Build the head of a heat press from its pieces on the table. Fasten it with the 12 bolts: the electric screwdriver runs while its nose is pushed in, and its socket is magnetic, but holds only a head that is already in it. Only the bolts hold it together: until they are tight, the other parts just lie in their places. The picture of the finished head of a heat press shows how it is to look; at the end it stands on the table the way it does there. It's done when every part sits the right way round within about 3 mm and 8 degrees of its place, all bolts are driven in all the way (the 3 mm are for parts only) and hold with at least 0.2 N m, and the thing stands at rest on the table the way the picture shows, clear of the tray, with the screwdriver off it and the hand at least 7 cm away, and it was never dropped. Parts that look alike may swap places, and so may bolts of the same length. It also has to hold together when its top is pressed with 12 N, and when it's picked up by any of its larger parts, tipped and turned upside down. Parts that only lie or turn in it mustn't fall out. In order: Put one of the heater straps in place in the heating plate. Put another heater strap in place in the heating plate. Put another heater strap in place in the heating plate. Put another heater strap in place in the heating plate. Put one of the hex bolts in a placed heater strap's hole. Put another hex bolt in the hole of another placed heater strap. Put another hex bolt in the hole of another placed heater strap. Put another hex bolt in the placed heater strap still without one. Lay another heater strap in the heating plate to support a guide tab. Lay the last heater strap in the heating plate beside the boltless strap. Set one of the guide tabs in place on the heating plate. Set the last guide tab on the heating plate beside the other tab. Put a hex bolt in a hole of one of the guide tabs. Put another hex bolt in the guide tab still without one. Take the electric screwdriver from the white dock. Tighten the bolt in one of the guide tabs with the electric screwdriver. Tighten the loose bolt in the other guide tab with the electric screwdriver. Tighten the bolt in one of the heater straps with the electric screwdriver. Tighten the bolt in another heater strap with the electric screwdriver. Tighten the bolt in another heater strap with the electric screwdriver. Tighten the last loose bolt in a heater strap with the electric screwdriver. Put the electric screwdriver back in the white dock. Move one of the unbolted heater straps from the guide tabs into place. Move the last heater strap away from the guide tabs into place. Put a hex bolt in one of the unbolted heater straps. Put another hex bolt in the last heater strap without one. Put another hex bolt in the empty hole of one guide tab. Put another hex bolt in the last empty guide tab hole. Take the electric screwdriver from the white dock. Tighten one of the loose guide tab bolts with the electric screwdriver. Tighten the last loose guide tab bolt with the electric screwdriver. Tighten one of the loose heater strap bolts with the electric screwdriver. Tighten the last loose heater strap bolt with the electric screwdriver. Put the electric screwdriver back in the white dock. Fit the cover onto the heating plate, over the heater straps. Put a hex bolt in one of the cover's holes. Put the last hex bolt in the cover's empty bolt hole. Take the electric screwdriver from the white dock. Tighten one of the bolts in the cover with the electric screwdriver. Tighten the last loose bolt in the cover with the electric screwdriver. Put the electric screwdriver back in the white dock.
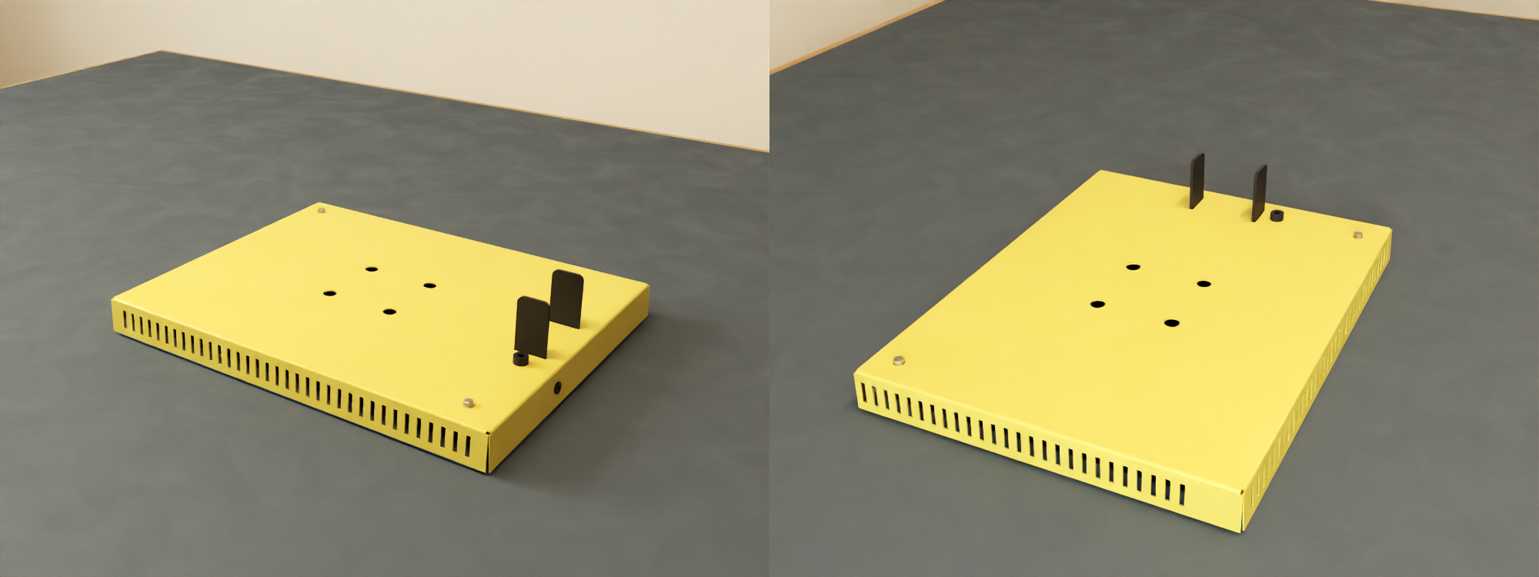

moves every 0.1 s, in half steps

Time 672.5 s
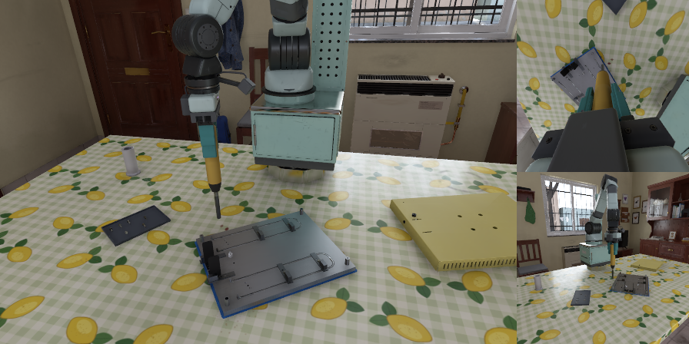C528 R472573421500600500502500600031e515456460

R408480525500542500500e473510488
R409482532498542501500
R410484540500540500500
R411482546501540502500
R412482552500542500500
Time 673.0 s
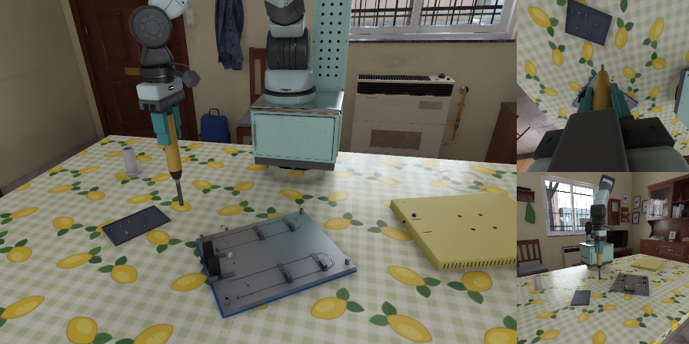C528 R449568430501600500538500593031e506459458

R415480555500542500500
R417478559500540500500
R418480562501542502500
R420482566501542502500
R423482569500542500500
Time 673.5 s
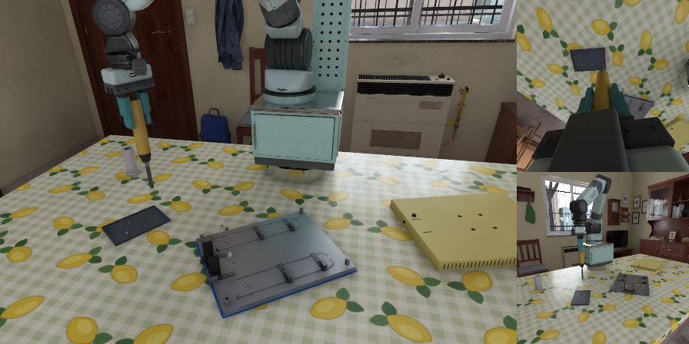C528 R427564445500600500569500572031e495462459

R428480574500540500500
R427480583501542502500
R429482586501540502500
R432482593500542500500
R440484592500540500500
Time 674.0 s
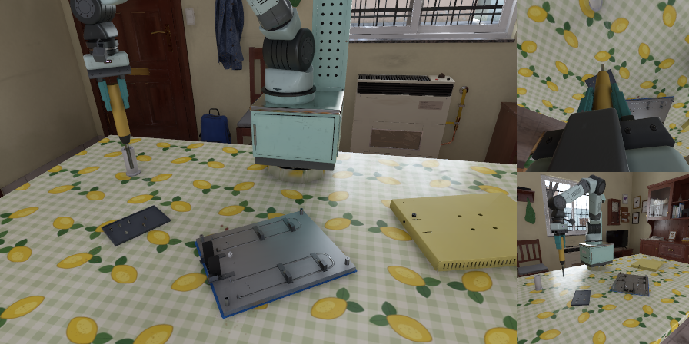C528 R409559466501600500590500543031e483465462

R442482602500542500500
R447482602501542502500
R451482607501542502500
R457484606500540500500
R462488602500538500500
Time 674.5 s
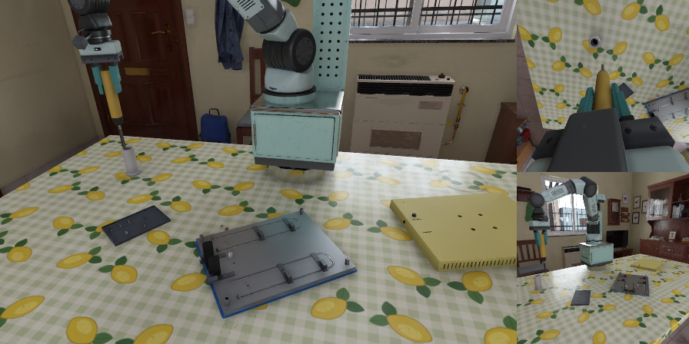C528 R396555493500600500600500507031e470469470

R469496588500532500500
R479512566500524500500e464524518
R488526542501516502500
R496542521
R500548509
